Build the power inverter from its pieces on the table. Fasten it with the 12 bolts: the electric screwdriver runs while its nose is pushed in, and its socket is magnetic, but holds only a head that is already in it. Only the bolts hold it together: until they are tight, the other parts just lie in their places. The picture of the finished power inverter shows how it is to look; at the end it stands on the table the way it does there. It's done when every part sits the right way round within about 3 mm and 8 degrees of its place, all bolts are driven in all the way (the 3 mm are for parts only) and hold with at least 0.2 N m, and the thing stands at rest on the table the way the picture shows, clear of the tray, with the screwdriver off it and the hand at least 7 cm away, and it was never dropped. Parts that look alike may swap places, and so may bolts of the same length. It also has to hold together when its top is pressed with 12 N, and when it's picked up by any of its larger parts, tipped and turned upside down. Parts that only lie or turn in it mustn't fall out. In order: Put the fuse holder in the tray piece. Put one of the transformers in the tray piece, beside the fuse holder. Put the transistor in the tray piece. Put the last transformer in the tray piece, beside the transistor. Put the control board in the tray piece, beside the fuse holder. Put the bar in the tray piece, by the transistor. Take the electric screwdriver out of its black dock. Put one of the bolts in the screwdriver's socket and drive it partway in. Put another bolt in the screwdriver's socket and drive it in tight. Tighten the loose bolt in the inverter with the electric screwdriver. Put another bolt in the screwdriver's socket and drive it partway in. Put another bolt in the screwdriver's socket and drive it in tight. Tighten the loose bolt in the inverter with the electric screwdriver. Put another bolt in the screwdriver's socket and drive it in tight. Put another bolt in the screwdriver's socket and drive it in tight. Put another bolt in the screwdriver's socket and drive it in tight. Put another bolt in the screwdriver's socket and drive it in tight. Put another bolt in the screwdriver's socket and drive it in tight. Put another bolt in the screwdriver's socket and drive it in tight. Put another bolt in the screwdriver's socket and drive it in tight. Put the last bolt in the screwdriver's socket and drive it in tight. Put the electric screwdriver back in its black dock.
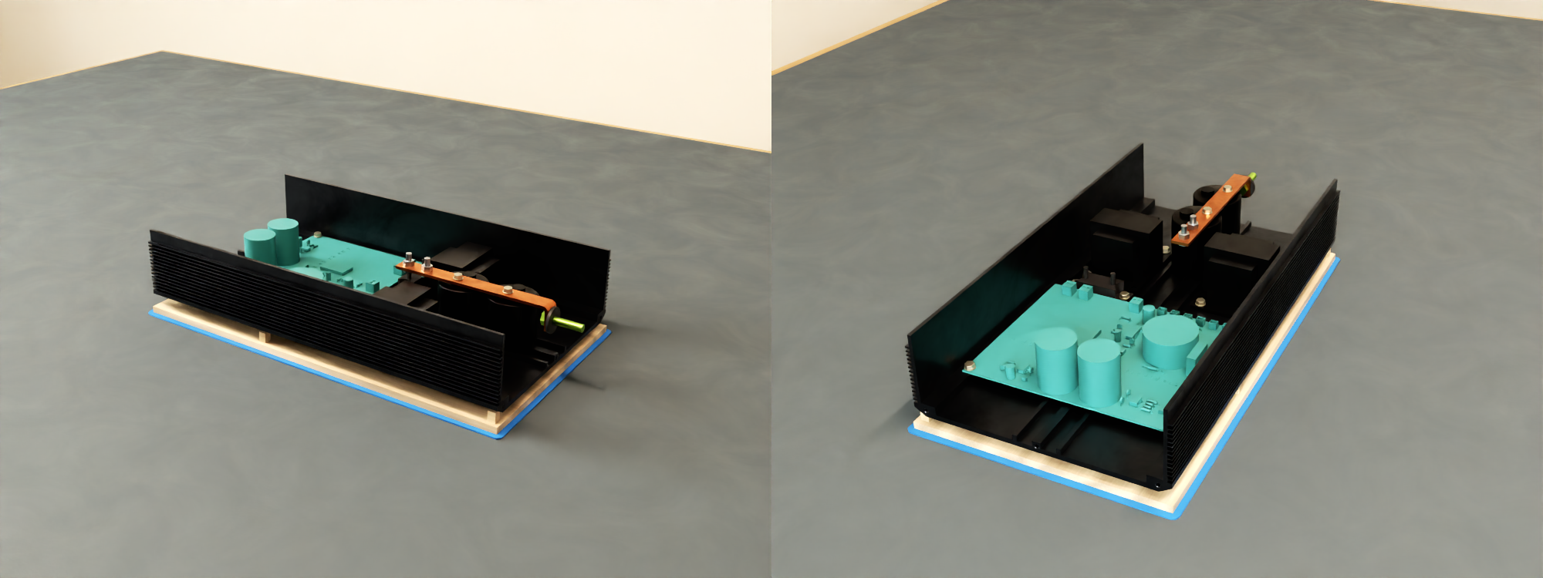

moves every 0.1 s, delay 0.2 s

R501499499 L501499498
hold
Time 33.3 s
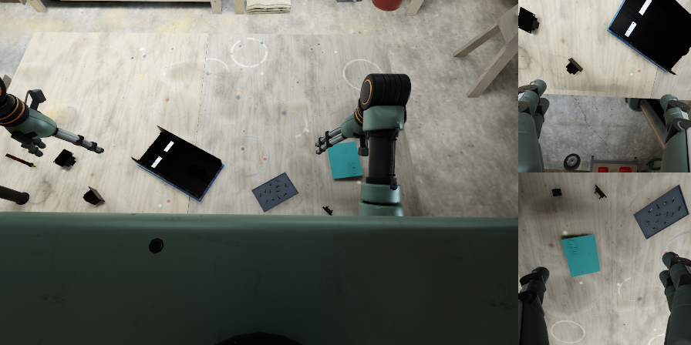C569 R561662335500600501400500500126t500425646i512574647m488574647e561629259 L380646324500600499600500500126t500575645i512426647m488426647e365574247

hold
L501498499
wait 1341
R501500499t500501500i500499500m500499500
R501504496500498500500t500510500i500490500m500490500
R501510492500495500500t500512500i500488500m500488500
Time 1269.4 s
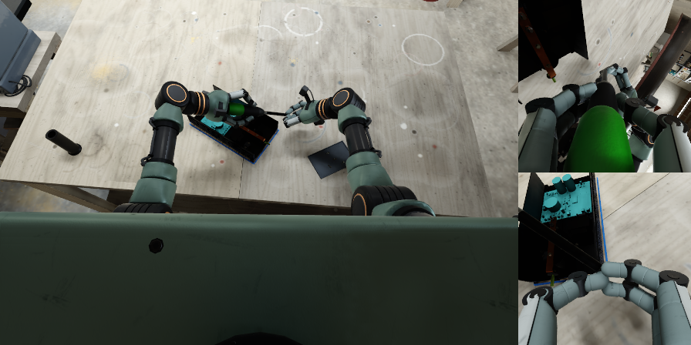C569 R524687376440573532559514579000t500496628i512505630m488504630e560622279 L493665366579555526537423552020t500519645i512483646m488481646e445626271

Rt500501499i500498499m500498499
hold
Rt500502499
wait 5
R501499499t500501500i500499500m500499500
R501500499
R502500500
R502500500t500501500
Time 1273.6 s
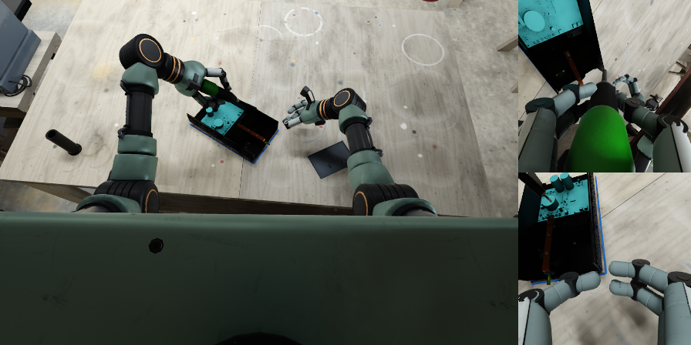C569 R525688376440573532559514579008t500487629i512512630m488512631e560622280 L470650372556581517565445552020t500519645i512483646m488481646e438620284

L459493515494501524500
L459499515494500524500
L461504515494499523500
L465508514494498521500
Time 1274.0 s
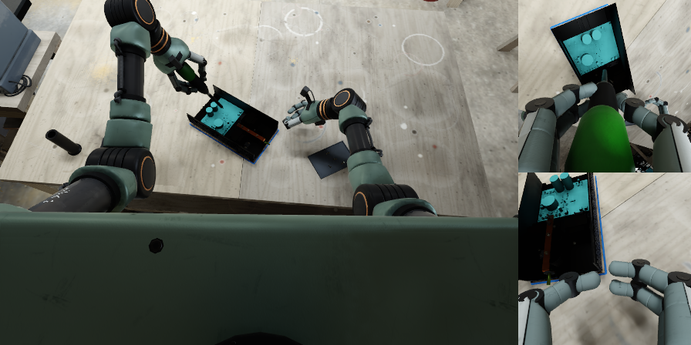C569 R525688376440573532560514579008t500487629i512512630m488512631e560622280 L451648379525597508581475554020t500519645i512483646m488481646e438611297

L471508511495498517500
L481507507497499512500
L490504502498500507500
L496501500
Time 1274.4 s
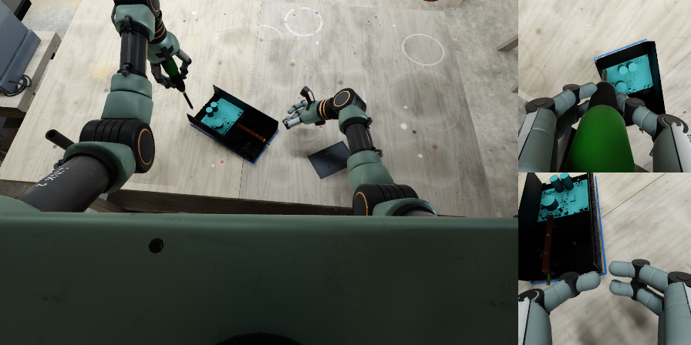C569 R525688376440573532560514579008t500487629i512512630m488512631e560622280 L438652384500600500582500557020t500520645i512483646m488481646e439603304

hold
hold
hold
hold
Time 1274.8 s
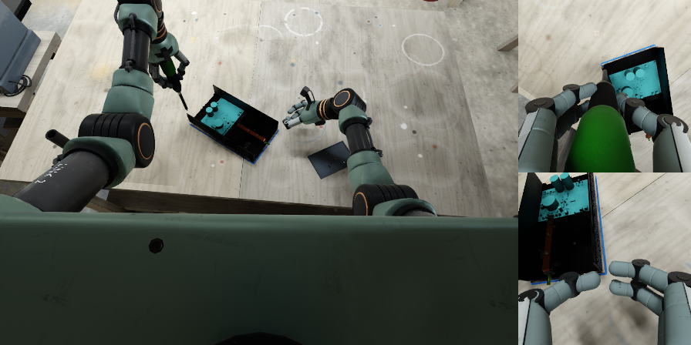C569 R525688376440573532559514579008t500487629i512512630m488512631e560622280 L437652385498600499582502557020t500520645i512483646m488481646e440602305

L501498498 B500497500
B501487500
B503473500
R504499499500500500500 B504460501
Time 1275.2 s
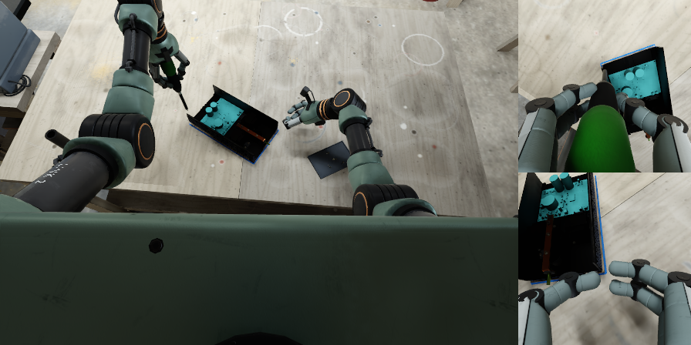C569 R526688376440573532560514579008t500487629i512512630m488512631e562622280 L437653385498600499582502557020t500520645i512483646m488481646e442602305

B504449501
B505441500
B505439500
B505441500
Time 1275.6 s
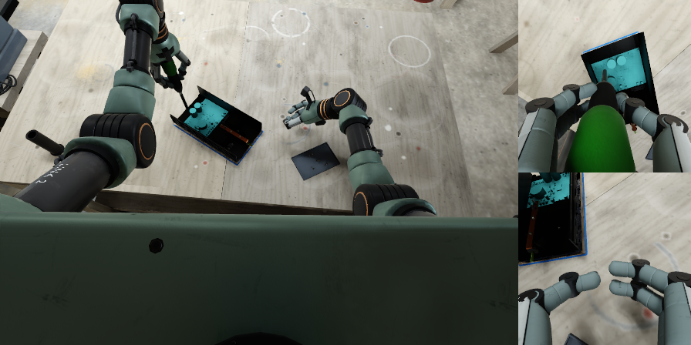C569 R526688376440574532560514579008t500487629i512512630m488512631e561622280 L438652385498600499583502556020t500520645i512483646m488481646e441602305

B505445500
B504454501
B503465501
B502476500
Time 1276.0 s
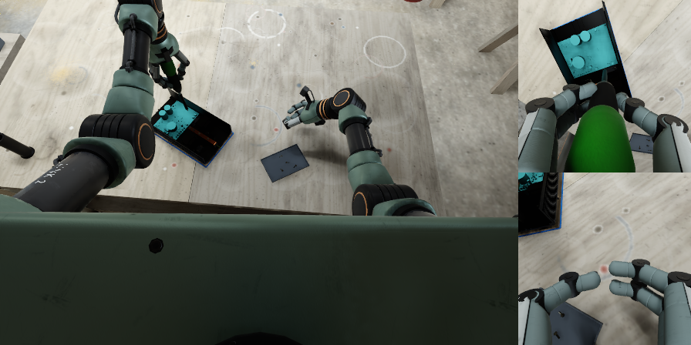C569 R524688376440573532559514579008t500487629i512512630m488512631e558622280 L436652384497600499582503557020t500520645i512483646m488481646e438603305

hold
hold
hold
hold
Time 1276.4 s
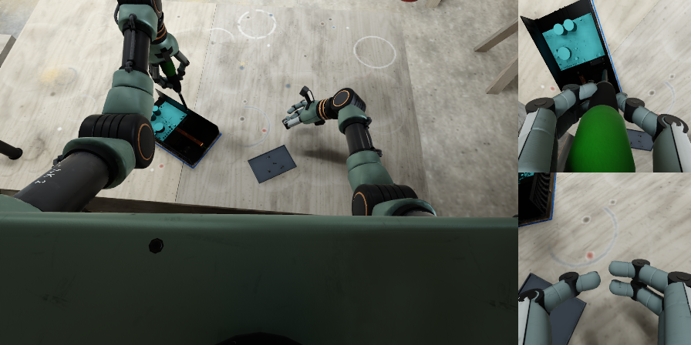C569 R524688376440573532559514579008t500487629i512512630m488512631e558622280 L436652384497600499582503557020t500520645i512484646m488481646e438603305

hold
hold
hold
hold
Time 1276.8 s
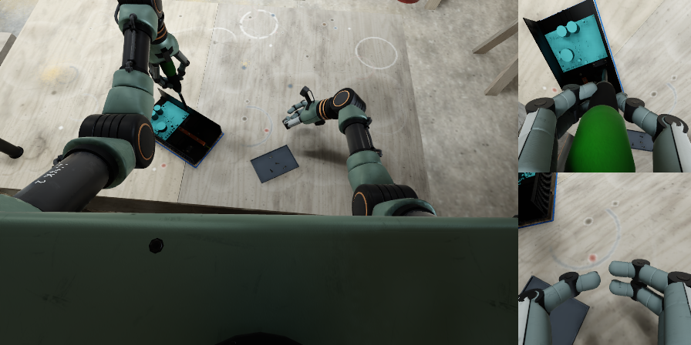C569 R525688376440573532560514579008t500487629i512512630m488512631e560622280 L437652384498600499582502557020t500520645i512483646m488481646e440602305

hold
hold
hold
hold
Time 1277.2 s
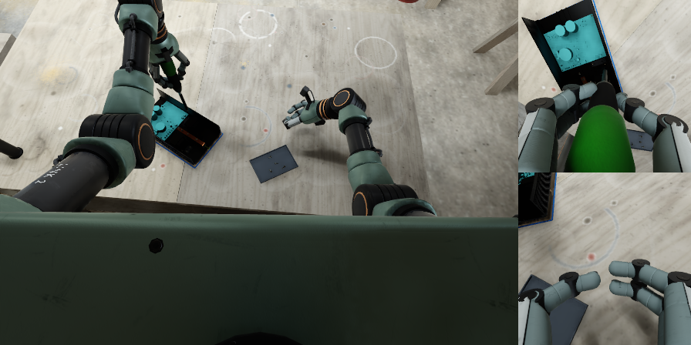C569 R525688376440574532560514579008t500487629i512512630m488512631e560622280 L437652384498600499582502557020t500520645i512483646m488481646e440602305

hold
hold
hold
hold
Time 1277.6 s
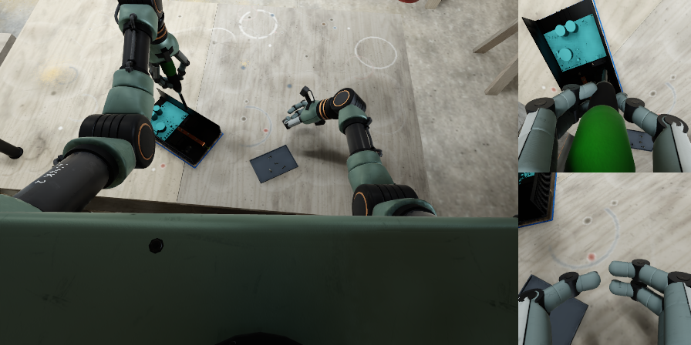C569 R525688376440573532560514579008t500487629i512512630m488512631e560622280 L437652384498600499582502557020t500520645i512483646m488481646e440603305

hold
hold
hold
hold
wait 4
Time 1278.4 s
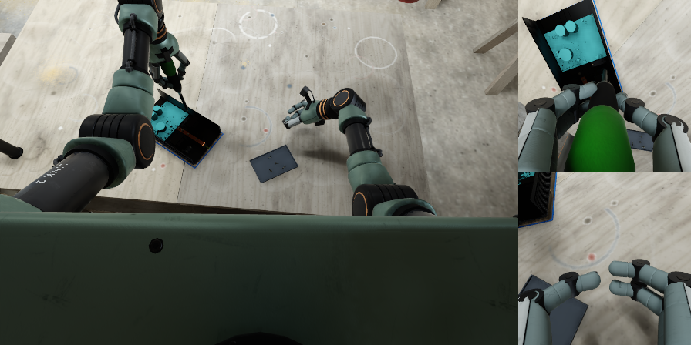C569 R525688376440573532560514579008t500487629i512512630m488512631e560622280 L437652384498600499582502557020t500520645i512483646m488481646e440603305

hold
hold
hold
hold
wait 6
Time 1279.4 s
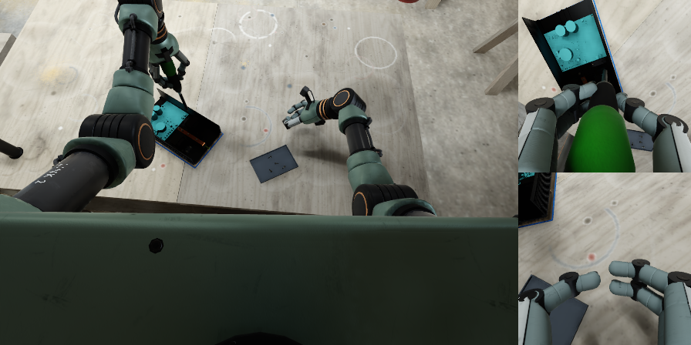C569 R525688376440573532560514579008t500487629i512512630m488512631e560622280 L437652384498600499582502557020t500520645i512483646m488481646e440603305

hold
hold
hold
Lt500470485
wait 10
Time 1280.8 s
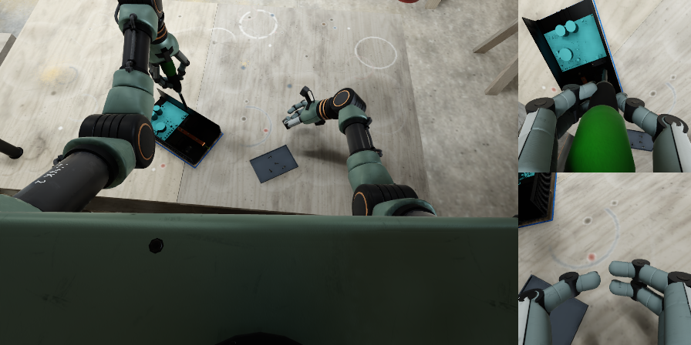C569 R525688376440573532560514579008t500487629i512512630m488512631e560622280 L437652384498600499582502557020t500520645i512483646m488481646e440603305

hold
hold
hold
hold
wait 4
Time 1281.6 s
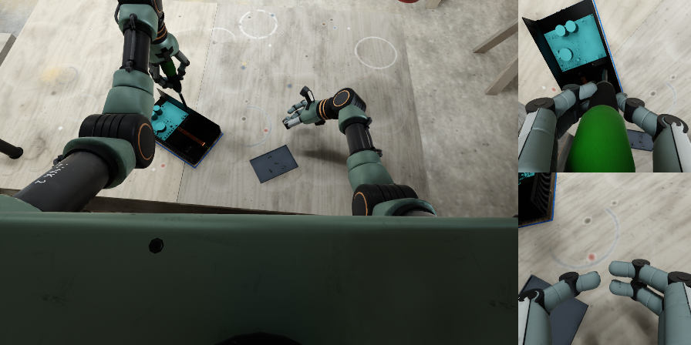C569 R525688376440573532560514579008t500487629i512512630m488512631e560622280 L437652384498600499582502557020t500520645i512483646m488481646e440603305

hold
hold
hold
hold
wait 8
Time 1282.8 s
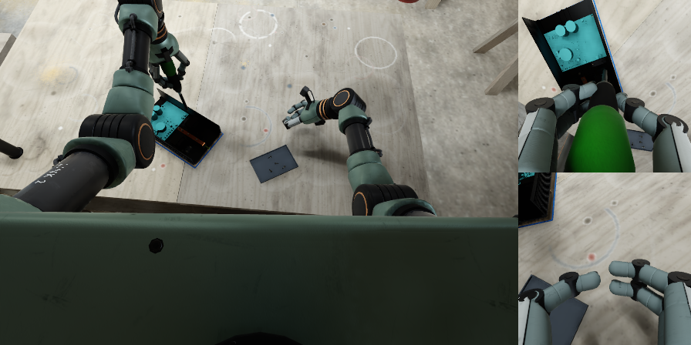C569 R525688376440573532560514579008t500487629i512512630m488512631e560622280 L437652384498600499582502557020t500520645i512483646m488481646e440603305

hold
hold
hold
hold
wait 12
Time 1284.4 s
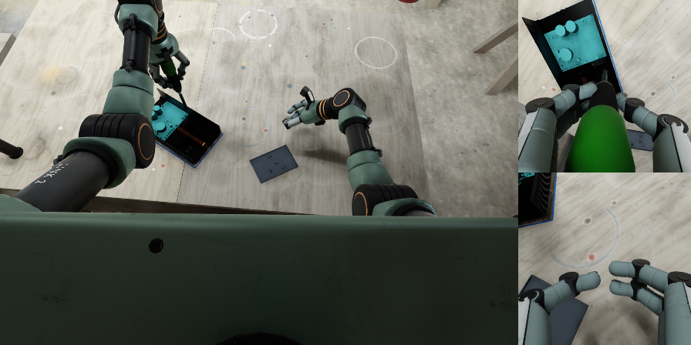C569 R525688376440573532560514579008t500487629i512512630m488512631e560622280 L437652384498600499582502557020t500520645i512483646m488481646e440603305

hold
hold
hold
hold
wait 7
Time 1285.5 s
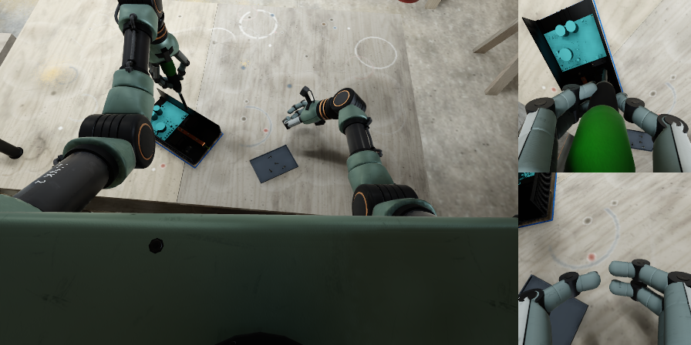C569 R525688376440573532560514579008t500487629i512512630m488512631e560622280 L437652384498600499582502557020t500520645i512483646m488481646e440603305

hold
hold
hold
hold
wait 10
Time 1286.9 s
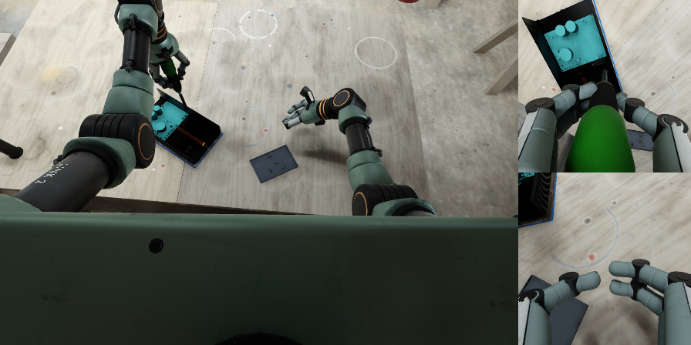C569 R525688376440573532560514579008t500487629i512512630m488512631e560622280 L437652384498600499582502557020t500520645i512483646m488481646e440603305

hold
hold
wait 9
L500502499
L500507499
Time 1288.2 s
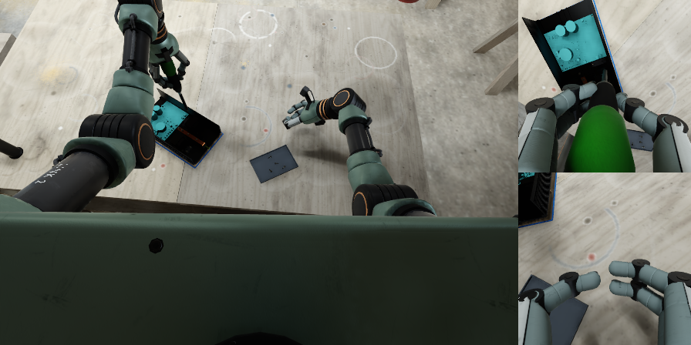C569 R525688376440573532560514579008t500487629i512512630m488512631e560622280 L437652384498600499582502557020t500520645i512483646m488481646e440603305

L499513499
L499518499
L499520499
L499518499
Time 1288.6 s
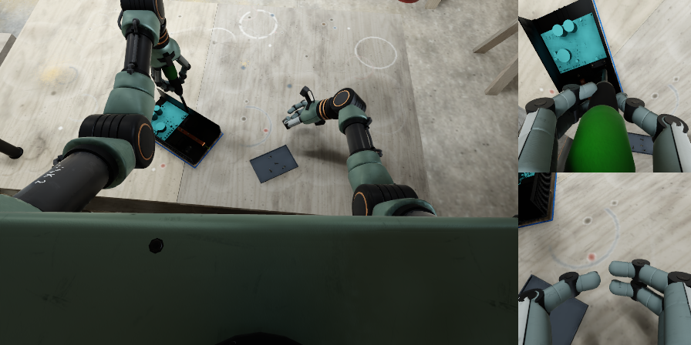C569 R525688376440573532560514579008t500487629i512512630m488512631e560622280 L436659385498600499582502557020t500520645i512483646m488481646e439603305

L500514498
L500508498
L501504498
L501501499
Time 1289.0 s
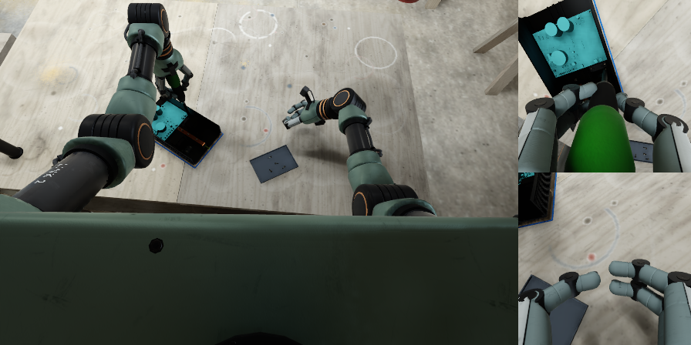C569 R525688376440573532560514579008t500487629i512512630m488512631e560622280 L436666385498600499582502557020t500520645i512484646m488481646e439602305

hold
hold
hold
L500498498
hold
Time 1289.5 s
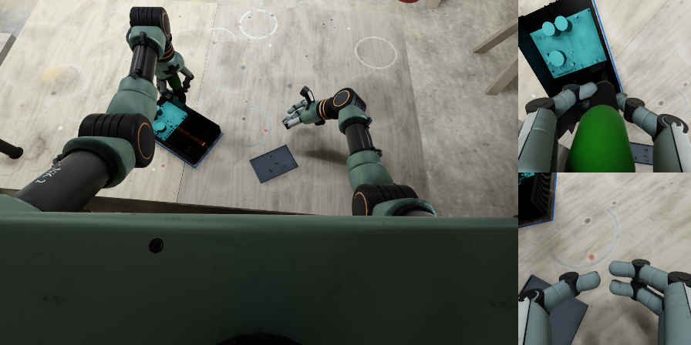C569 R525688376440573532560514579008t500487629i512512630m488512631e560622280 L436667385498600499582502557020t500520645i512484646m488481646e440602305

hold
hold
Lm500527486
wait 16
L501498499
hold
L501499499
hold
L501499498
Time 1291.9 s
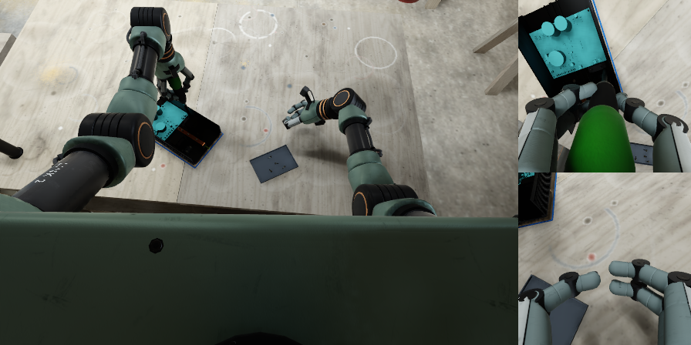C569 R525688376440573532560514579008t500487629i512512630m488512631e560622280 L436668385498600499582502557020t500520645i512484646m488481646e440602305

hold
L500499498
hold
L500499499
hold
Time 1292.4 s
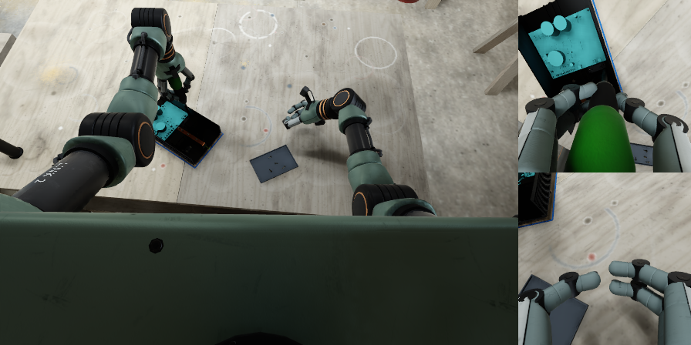C569 R525688376440573532560514579008t500487629i512512630m488512631e560622280 L436668385498600499582502557020t500520645i512484646m488482646e440602305

Li500524489
hold
L500498498
L500496498
L500495499
hold
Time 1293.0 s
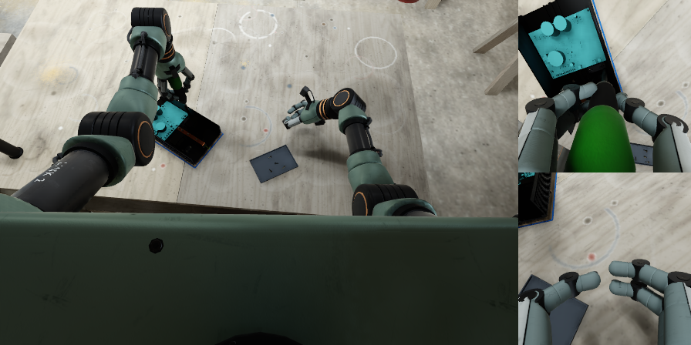C569 R525688376440573532560514579008t500487629i512512630m488512631e560622280 L436668385498600499582502556020t500520645i512484646m488482646e440602305

hold
hold
hold
Lm500527487
hold
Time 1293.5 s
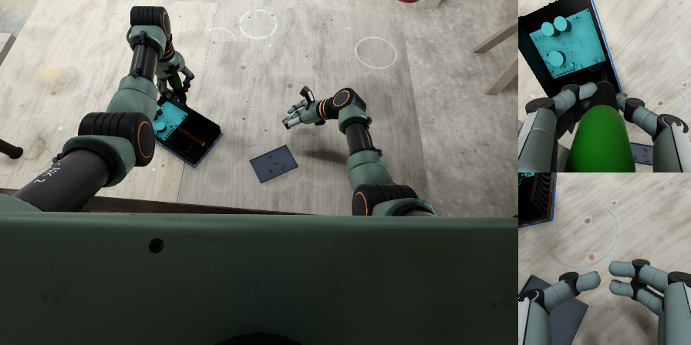C569 R525688376440573532560514579008t500487629i512512630m488512631e560622280 L436667385498600499582502557020t500520645i512484646m488482646e440602305

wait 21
L501499498
hold
L500499497
L500499498
L500500498
hold
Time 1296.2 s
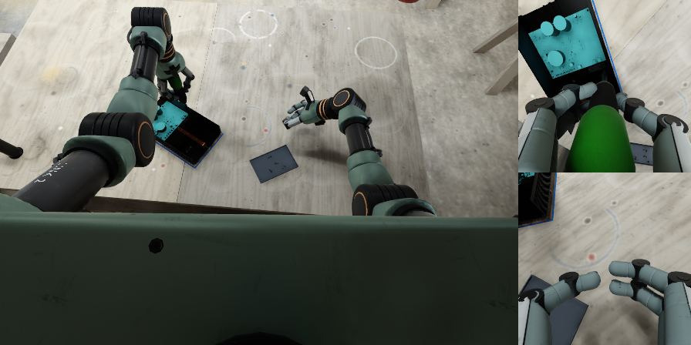C569 R525688376440573532560514579008t500487629i512512630m488512631e560622280 L436668385498600499582502557020t500520645i512484646m488482646e440602305

L501499499
hold
hold
L500497498
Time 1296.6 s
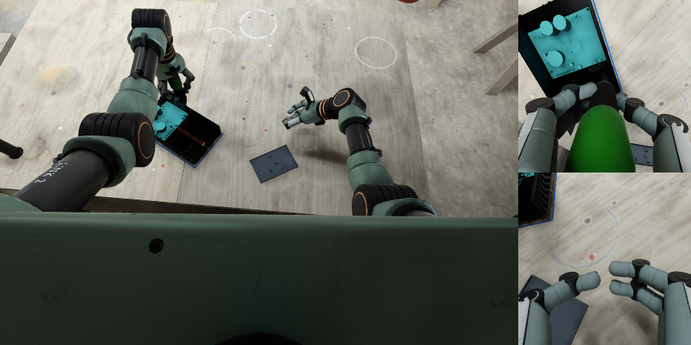C569 R525688376440573532560514579008t500487629i512512630m488512631e560622280 L437669385498600499582502556020t500520645i512484646m488482646e440602305

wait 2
L500499498
L500501498
L499503498
L500503498
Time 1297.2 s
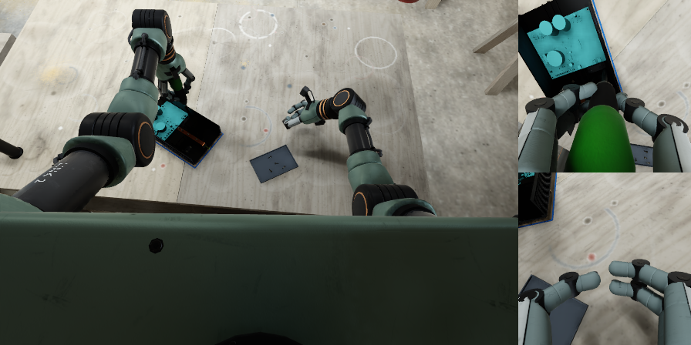C569 R525688376440573532560514579008t500487629i512512630m488512631e560622280 L437669385498600499582502556020t500520645i512484646m488482646e440602305

L500504498
hold
L500503497
hold
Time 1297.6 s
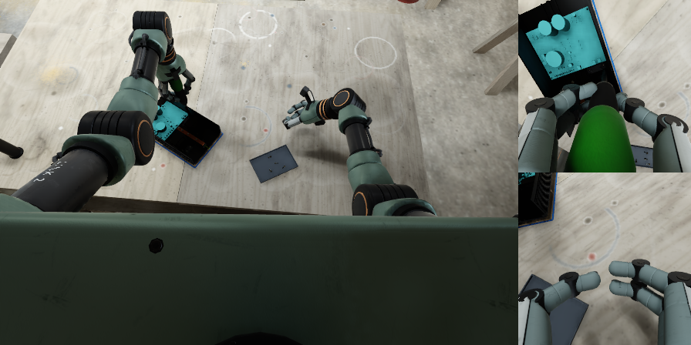C569 R525688376440573532560514579008t500487629i512512630m488512631e560622281 L436670386498600499582502557020t500519645i512484646m488481646e439601306

L500504497
L500504497
Lt500469484
hold
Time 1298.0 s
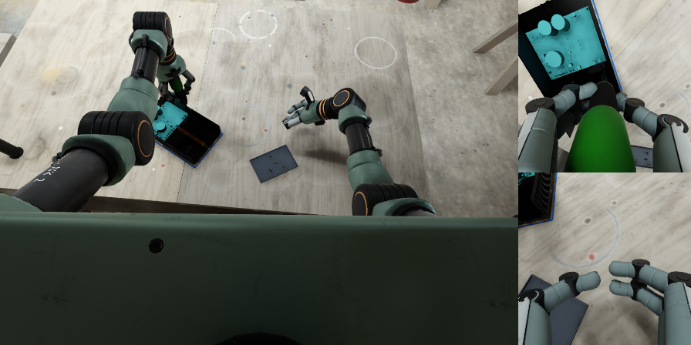C569 R525688376440573532560514579008t500487629i512512630m488512631e560622281 L436670386498600500582502557020t500519645i512484646m488481646e439601306

L500504497
hold
hold
L500504497
